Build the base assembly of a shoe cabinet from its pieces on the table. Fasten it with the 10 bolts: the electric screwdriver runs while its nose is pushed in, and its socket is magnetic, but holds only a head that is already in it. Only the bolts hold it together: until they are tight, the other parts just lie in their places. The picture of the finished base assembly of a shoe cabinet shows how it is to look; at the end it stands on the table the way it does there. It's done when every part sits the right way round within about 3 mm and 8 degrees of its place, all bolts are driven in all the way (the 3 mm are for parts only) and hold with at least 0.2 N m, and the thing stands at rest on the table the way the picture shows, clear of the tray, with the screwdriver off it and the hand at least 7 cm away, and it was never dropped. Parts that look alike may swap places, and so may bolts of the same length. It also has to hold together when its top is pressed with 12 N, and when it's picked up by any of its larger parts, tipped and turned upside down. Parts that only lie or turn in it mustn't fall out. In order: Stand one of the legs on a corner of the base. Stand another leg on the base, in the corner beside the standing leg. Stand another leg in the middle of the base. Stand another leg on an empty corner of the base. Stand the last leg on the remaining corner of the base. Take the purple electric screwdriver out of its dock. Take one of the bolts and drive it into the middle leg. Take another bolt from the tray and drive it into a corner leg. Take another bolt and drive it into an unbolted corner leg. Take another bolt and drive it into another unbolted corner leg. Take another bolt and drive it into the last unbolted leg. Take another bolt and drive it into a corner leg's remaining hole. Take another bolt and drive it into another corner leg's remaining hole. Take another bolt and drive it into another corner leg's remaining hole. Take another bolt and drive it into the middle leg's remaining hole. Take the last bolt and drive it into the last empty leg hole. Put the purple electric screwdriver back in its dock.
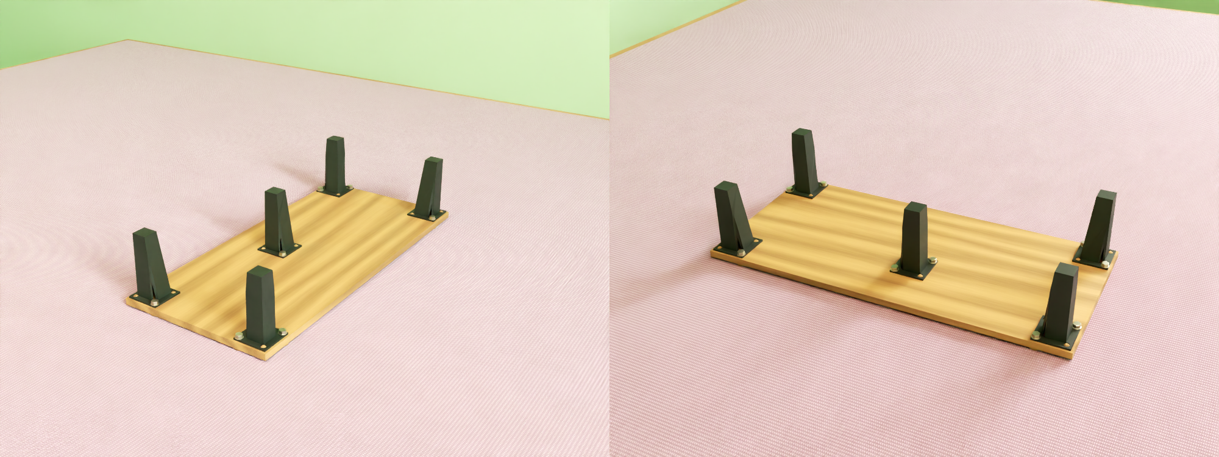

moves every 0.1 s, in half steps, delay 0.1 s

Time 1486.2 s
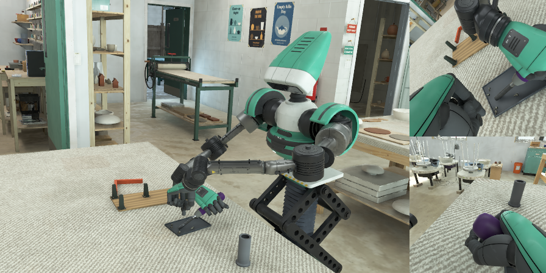C514 R527656582558580518547486413000t535563603i520535571m505536568r490532563l478532560e517618670 L490643551501600499561499421000t521456581i517453624m506457574r490460566l478461560e585583522

R504498494492506492500
R508498486479514485500
R509498484473518481500
R511496484473518483500
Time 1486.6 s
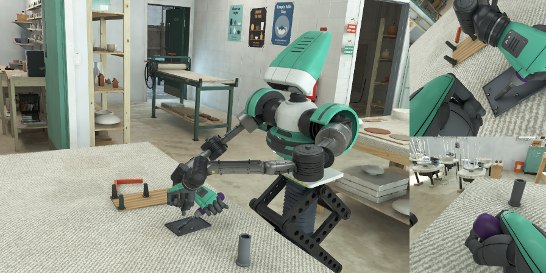C514 R528656581561578511543479412000t535563603i520535571m505536568r491533563l478532560e520621672 L490643551501600499561499421000t521456581i517453624m506457574r490460566l478461560e585583522

R508498490482514489500
R504498498494506494500m501509488
R498500508510494502500
R496500514520486509500
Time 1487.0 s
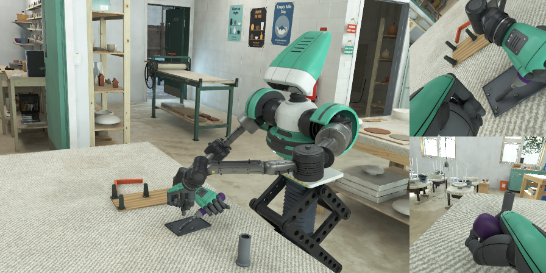C514 R529655579566575498535467412000t535563603i520535571m505536568r491533563l478532560e522624675 L490643551501600499561499421000t521456581i517453624m506457574r490460566l478461560e585583522

R498502514518488507500
R506502510508496504500e490490500
R520504511500500506500r499512492
R531504517494500510500
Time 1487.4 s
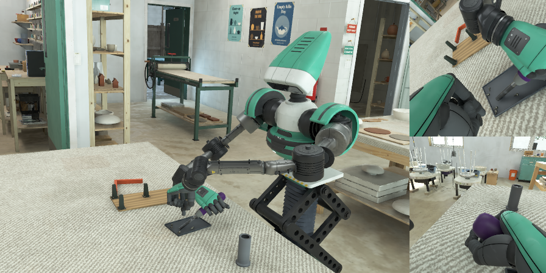C514 R529656581561578509542478412000t535563603i520535571m505536568r491533563l478532560e519621673 L490643551501600499561499421000t521456581i517453624m506457574r490460566l478461560e585583522

R533502515492500512500
R524500511492500512500
R514500508496500508500
hold
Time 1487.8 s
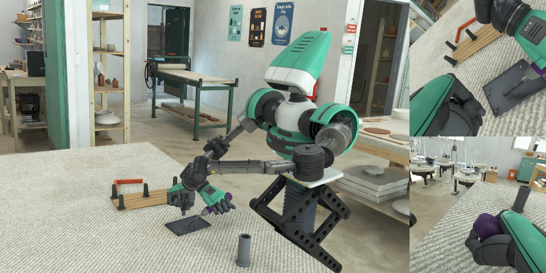C514 R535657584555583506544477413000t535563603i520535571m506536568r491533563l478532560e520622680 L490643551501600499561499421000t521456581i517453624m506457574r490460566l478461560e585583522

hold
hold
hold
hold
hold
hold
hold
hold
hold
hold
hold
hold
hold
Ri502510483
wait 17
Rr499511491
Rm500509489
hold
hold
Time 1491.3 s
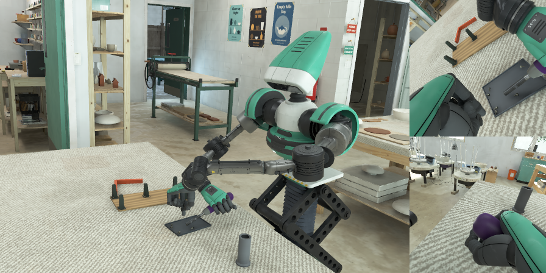C514 R535657584554584506544478413000t535563603i520535571m505536568r491533563l478531560e521622681 L490643551501600499561499421000t521456581i517453624m506457574r490460566l478461560e585583522

hold
hold
Rm501509489
Rr499512492
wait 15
Ri502510484
hold
hold
hold
Rl500510488
hold
hold
hold
hold
hold
hold
hold
hold
Rl500511489
hold
hold
hold
hold
hold
hold
hold
hold
Rl499510489
Ri502510483
Rr498511492
hold
hold
hold
hold
hold
hold
hold
hold
Rr499512492l500511489
hold
hold
hold
hold
hold
hold
hold
hold
hold
hold
hold
Rr499512492
hold
hold
hold
hold
hold
hold
hold
hold
hold
hold
Rm501509488
hold
Ri501510483
hold
hold
hold
hold
hold
hold
hold
hold
hold
Ri502510484
hold
hold
Rl499511490
Rr499511491
hold
hold
hold
Rm501509489l500510489
hold
hold
hold
hold
Rr499512492
hold
hold
Ri502510483
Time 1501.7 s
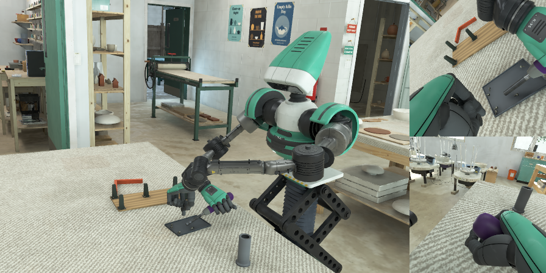C514 R535657584554584506544478413000t535563603i520535571m505536568r491533563l478532560e521622681 L490643551501600499561499421000t521456581i517453624m506457574r490460566l478461560e585583522

hold
hold
hold
hold
hold
hold
hold
hold
hold
Rl499510488
hold
hold
hold
hold
hold
Rm501509488
Rl500511489
hold
hold
hold
Rr498511492
hold
hold
hold
hold
hold
hold
hold
hold
Rr499512492
hold
hold
hold
hold
Rm500509489
hold
hold
hold
hold
Rm501509489
Rr499511492
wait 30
Rr500512492
hold
hold
Rl500511490
Rr499511492
hold
Rr498511492
hold
hold
Rl499510489
hold
hold
hold
hold
R502496500
R504490496496504496500
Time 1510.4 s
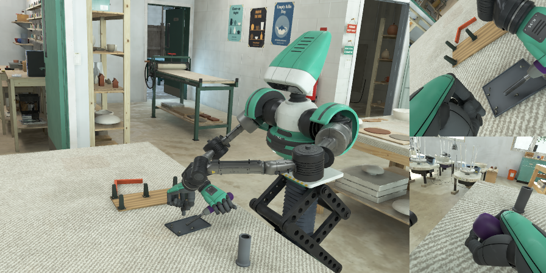C514 R535657585554584506544478413000t535563603i520535571m505536568r491533563l478532560e521622681 L490643551501600499561499421000t521456581i517453624m506457574r490460566l478461560e585583522

R510482492494510488500
R518472489487520476500i501510484
R526464485483528467500
R529458483477530463500
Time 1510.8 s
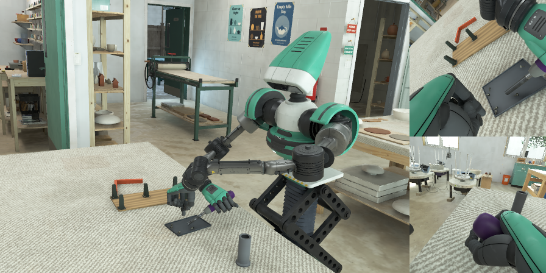C514 R537654583562579498535470411000t535563603i520535571m505536568r491533563l478532560e523624683 L490643551501600499561499421000t521456581i517453624m506457574r490460566l478461560e585583522

R529456479475530463500r499511491l500510488
R527462479473530467500
R523474479475526475500
R512494488485516484500
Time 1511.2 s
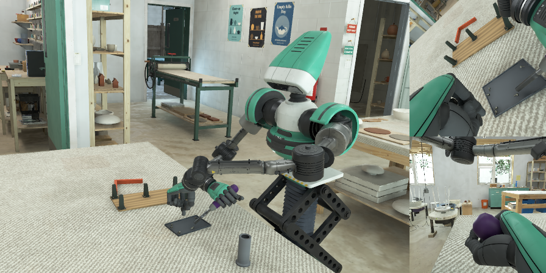C514 R544644577577555468502447415000t535563603i519535571m505536568r491532563l478531560e536633690 L490643551501600499561499421000t521456581i517453624m506457574r490460566l478461560e585583522

R498510494
R490514496498500500500
R490510496i502510484r499512492
R496506498500500502500
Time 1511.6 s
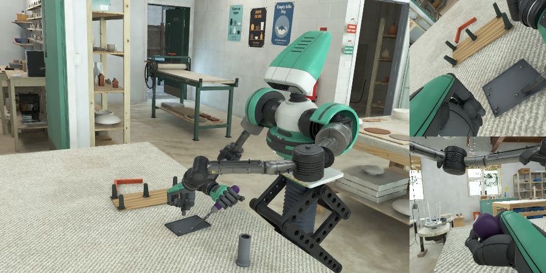C514 R544646575578549462496443418000t535563603i519535571m505536568r491532563l478531560e538635688 L490643551501600499561499421000t521456581i517453624m506457574r490460566l478461560e585583522

R500502502
hold
hold
Rl500511489
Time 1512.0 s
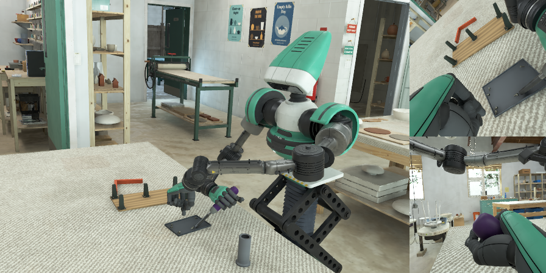C514 R543646575578550462496443418000t535563603i519535571m505536568r491532563l478531560e538634689 L490643551501600499561499421000t521456581i517453624m506457574r490460566l478461560e585583522

hold
hold
hold
hold
hold
hold
hold
Rm501509488
hold
hold
hold
Rr499512492
Ri502510483
hold
hold
hold
hold
hold
hold
hold
hold
hold
Rl499511490
Rm501509489
Rr498512492
hold
hold
hold
Rl500510489
hold
hold
hold
hold
hold
hold
Rr499511492
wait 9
Rl499510488
hold
hold
Rr500512492
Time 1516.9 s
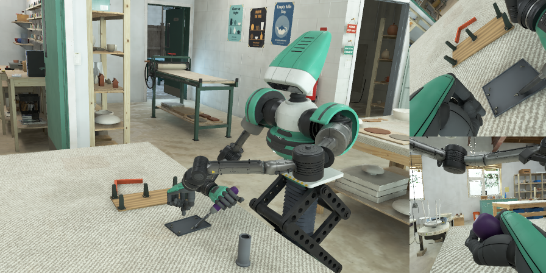C514 R543646575578550462496443418000t535563603i520535571m506536568r491533563l478531560e538634689 L490643551501600499561499421000t521456581i517453624m506457574r490460566l478461560e585583522

hold
Rl500510489
hold
R500496498
R498494494502502500500
R496492492500504500500r498511492
R494488494500502500500
R494490496l500511489e490496498
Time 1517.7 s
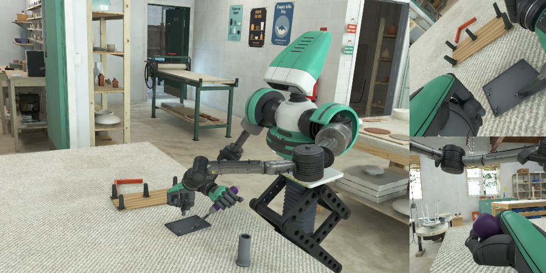C514 R543645574577550461495443418000t535563603i520535571m506536568r491533563l478531560e538634688 L490643551501600499561499421000t521456581i517453624m506457574r490460566l478461560e585583522

R494494496
R494498496
R494496496
R494500498
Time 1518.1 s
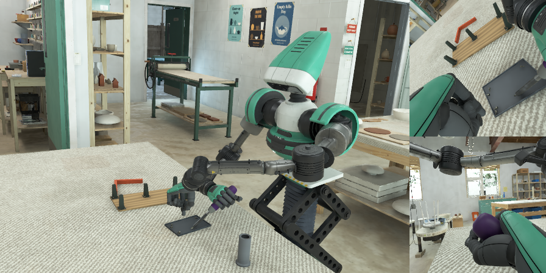C514 R541644573578549461495444418000t535563603i520535571m506536568r491532563l478532560e536634687 L490643551501600499561499421000t521456581i517453624m506457574r490460566l478461560e585583522

R494502500
R496504500
R496504500
R496504502500498502500
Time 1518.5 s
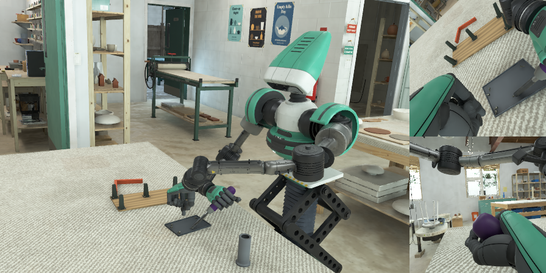C514 R540645573578549461495443418000t535563603i520535571m506536568r491532563l478532560e536634687 L490643551501600499561499421000t521456581i517453624m506457574r490460566l478461560e585583522

R492502508500492502500
R486500510500488502500
R478500507500488502500m500509488r499512492
R476498499502492500500
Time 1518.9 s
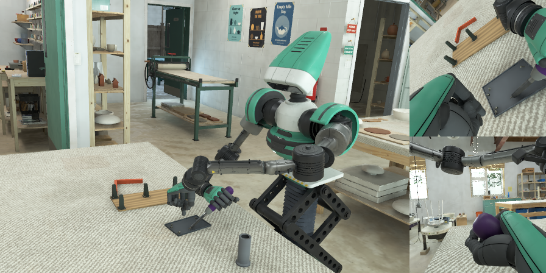C514 R538646574580550466500443418000t535563603i520535571m505536568r491533563l478532560e534633684 L490643551501600499561499421000t521456581i517453624m506457574r490460566l478461560e585583522

R474498493i503510484
R474500489
R474500487
R473498485
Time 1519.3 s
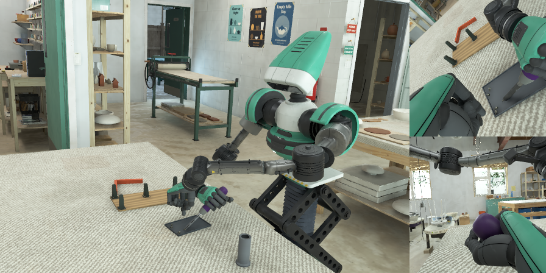C514 R533646573580550467502444417000t536563603i520535571m505536568r491533563l478532560e532632681 L490643551501600499561499421000t521456581i517453624m506457574r490460566l478461560e585583522

R473498485500500500500
R480502489498500502500i502510484
R490508496496500506500m501509489
R498514502496500510500
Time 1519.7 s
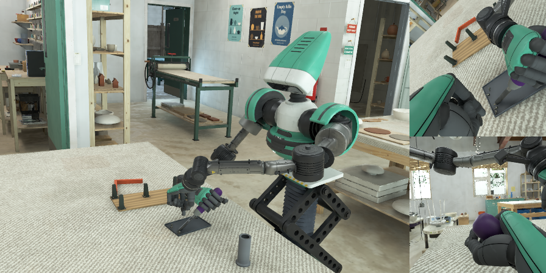C514 R528647570579551467503442418000t536563603i520535571m505536568r491533563l478532560e530630675 L490643551501600499561499421000t521456581i517453624m506457574r490460566l478461560e585583522

R502518504494500512500
R504518504494500512500
R504516502494500512500
R502512500496500508500
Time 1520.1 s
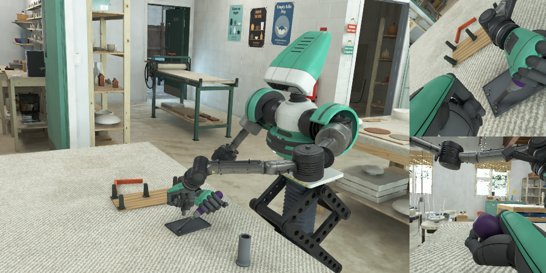C514 R528651571575556465508440421000t536563603i520535571m505536568r491533563l478532560e531631676 L490643551501600499561499421000t521456581i517453624m506457574r490460566l478461560e585583522

R500506498
Ri501510483
R498498500
R498498500
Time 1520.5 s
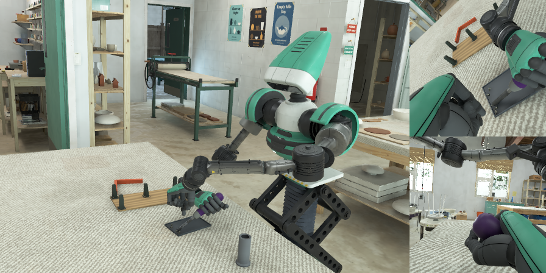C514 R528652570574557464509439421000t536563603i519535571m505536568r491533563l478532560e531631676 L490643551501600499561499421000t521456581i517453624m506457574r490460566l478461560e585583522

hold
hold
R498498500500500500500
hold
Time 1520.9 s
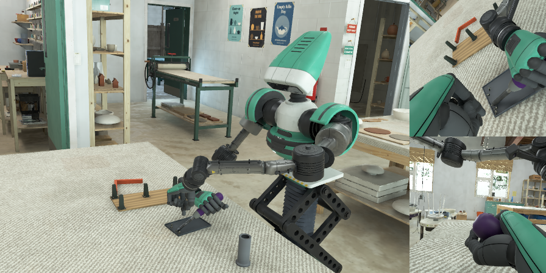C514 R528652570574557464509439421000t535563603i519535571m505536568r491533563l478532560e531631676 L490643551501600499561499421000t521456581i517453624m506457574r490460566l478461560e585583522

hold
Rl500511490
hold
hold
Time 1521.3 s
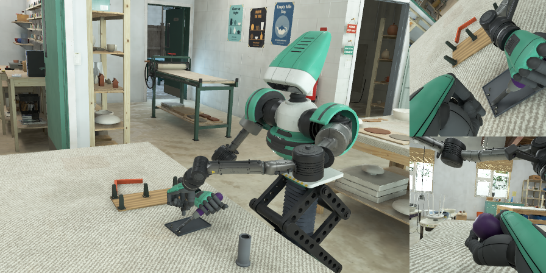C514 R528652570574557464509439421000t535563603i519535571m505536568r491533563l478532560e531631676 L490643551501600499561499421000t521456581i517453624m506457574r490460566l478461560e585583522

Rl499510489
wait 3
Ri502510484
R502502502504498502500
R502506508514490510500e478484501
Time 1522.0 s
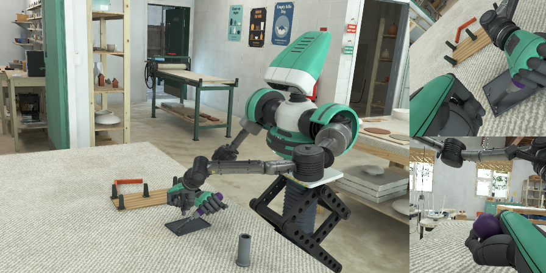C514 R528652570574557464509439421000t535563603i520535571m505536568r491533563l478532560e531631676 L490643551501600499561499421000t521456581i517453624m506457574r490460566l478461560e585583522

R500508512520486513500
R498506510514490510500
R500500502502498502500
R500496494488508492500
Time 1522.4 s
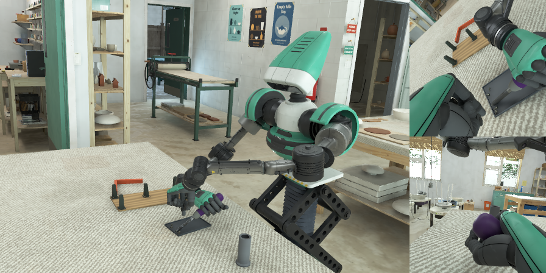C514 R528654572572565475519448417000t535563603i520535571m505536568r491533563l478532560e527628675 L490643551501600499561499421000t521456581i517453624m506457574r490460566l478461560e585583522

R500492488476516487500
R500490486471520485500
R500490488473518485500
R500494494484510491500
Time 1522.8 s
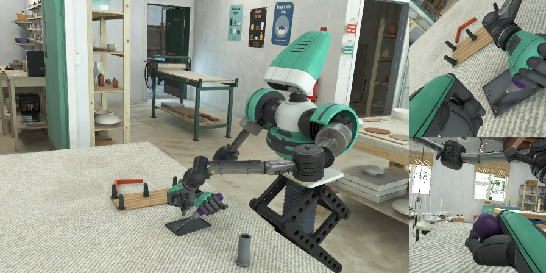C514 R528651569573551455503432427000t535563603i520535571m505536568r491533563l478532560e534633676 L490643551501600499561499421000t521456581i517453624m506457574r490460566l478461560e585583522

R500498498498502498500l500510489
R500504506514492508500i502510483
R500506512522486511500
R504504510516488507500
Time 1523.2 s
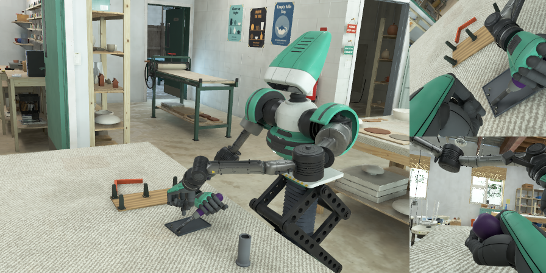C514 R528652570573555459506435425000t535563603i520535571m505536568r491533563l478532560e534633676 L490643551501600499561499421000t521456581i517453624m506457574r490460566l478461560e585583522

R512500510504496506500
R526500513496500508500e505504528
R533498517492500514500
R531498517492500514500r498511492
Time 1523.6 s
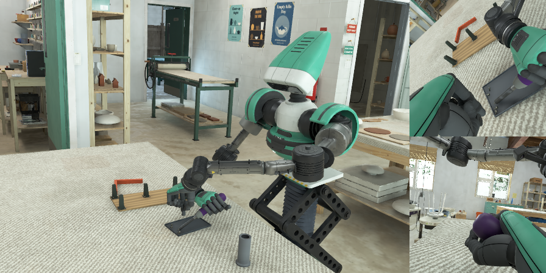C514 R532653573570561462513437424000t535563603i520535571m505536568r491533563l478532560e532632681 L490643551501600499561499421000t521456581i517453624m506457574r490460566l478461560e585583522

R522498513494500512500
R512498506
Rl500510488
R500498500
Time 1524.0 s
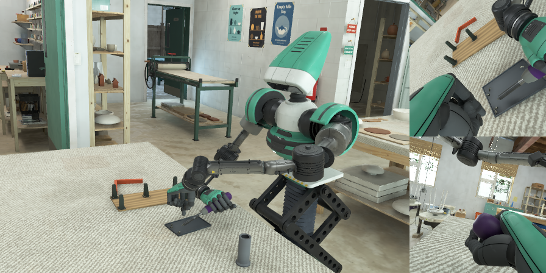C514 R535653574567563460516436425000t535563603i520535571m505536568r490533563l478532560e534633684 L490643551501600499561499421000t521456581i517453624m506457574r490460566l478461560e585583522

hold
R500498502498500502500
Rr499511492
R500498500
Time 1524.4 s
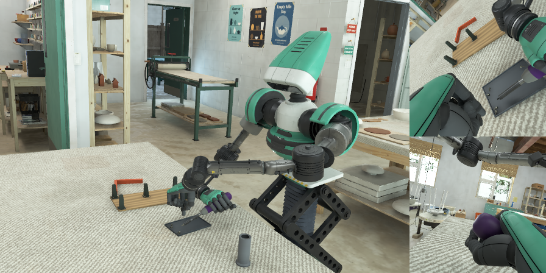C514 R535653574567563460516435426000t535563603i520535571m505536568r490532563l478531559e534633684 L490643551501600499561499421000t521456581i517453624m506457574r490460566l478461560e585583522

hold
hold
Rl500511489
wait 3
Rr499512492
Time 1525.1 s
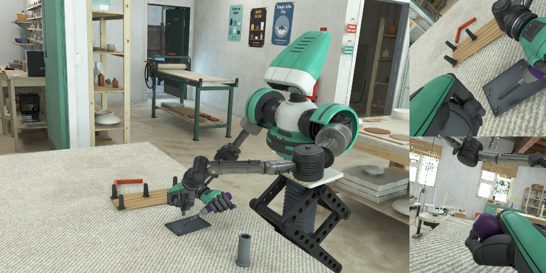C514 R535653574567563460516435426000t535563603i520535571m505536568r491533563l478532560e534633684 L490643551501600499561499421000t521456581i517453624m506457574r490460566l478461560e585583522

hold
hold
hold
hold
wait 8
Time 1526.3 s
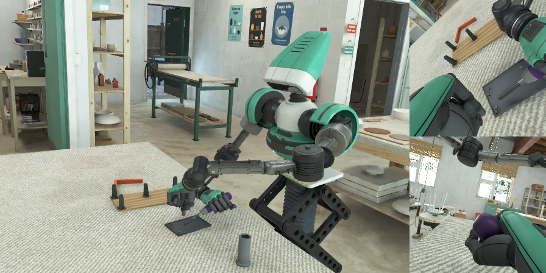C514 R535653574567563460516435426000t535563603i520535571m505536568r491533563l478532560e534633684 L490643551501600499561499421000t521456581i517453624m506457574r490460566l478461560e585583522

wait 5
Rl500511490
hold
hold
hold
